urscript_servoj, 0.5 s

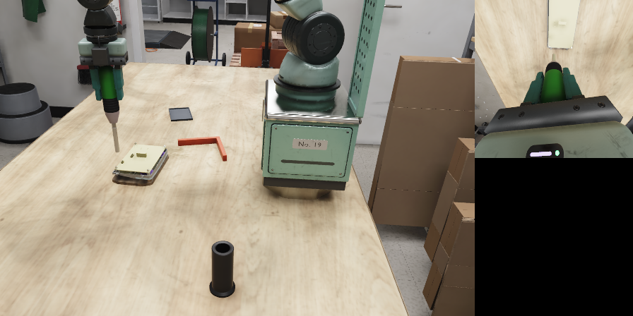R joints -17 31 -6 105 4 45 -91, 459 74 248, 0 0 -100, -99 -17 0, 36. Camera 110 936 563, 5 -88 -47, -100 -7 3
servoj([-0.3030, 0.5372, -0.1056, 1.8284, 0.0745, 0.7868, -1.5841])
rq_move(158)

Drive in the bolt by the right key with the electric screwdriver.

servoj([-0.2793, 0.5957, -0.1313, 1.8022, 0.1023, 0.7545, -1.6538])
rq_move(185)
